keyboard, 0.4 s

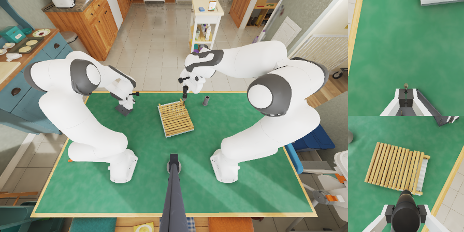R 88 636 598, -41 88 -24, -50 0 87, 36. L -355 821 620, 36 93 10, 19 3 -98, 2. Head 0 60. Camera 1656, 0 87 50, 100 0 0

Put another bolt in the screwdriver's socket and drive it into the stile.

R> f1 x10 L> d81 r39 w24 i5 q2 l23 x1
